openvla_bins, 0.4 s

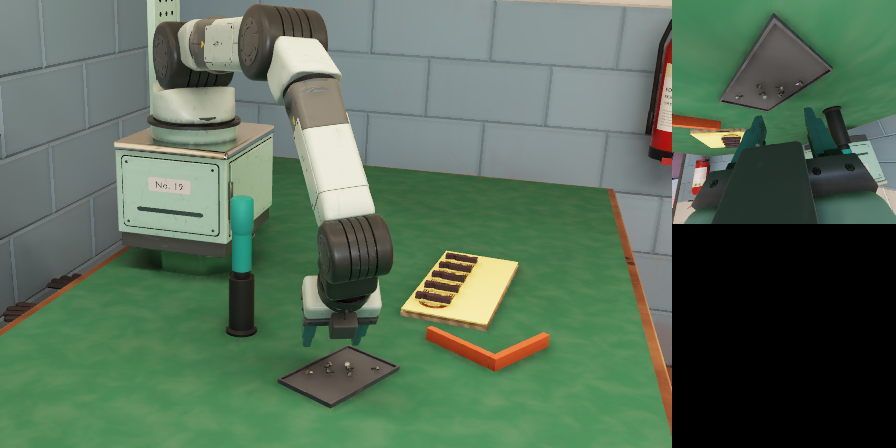R -6 150 1137, -13 54 83, -99 1 -15, 56. Camera 552, 4 -95 -31

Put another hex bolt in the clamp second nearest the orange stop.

127 130 131 150 44 109 115
